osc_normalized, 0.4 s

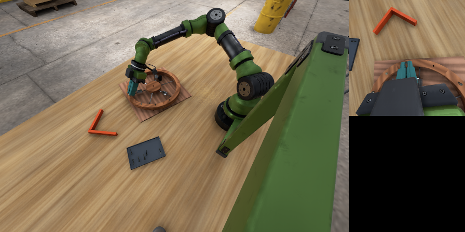R 470 221 71, 6 57 -82, 98 -21 -7, 6. Camera 23 444 534, 34 -44 -83, -79 -61 0

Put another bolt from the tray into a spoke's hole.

[0.002, -0.001, -0.080, 0.000, 0.000, 0.000, 0.89]
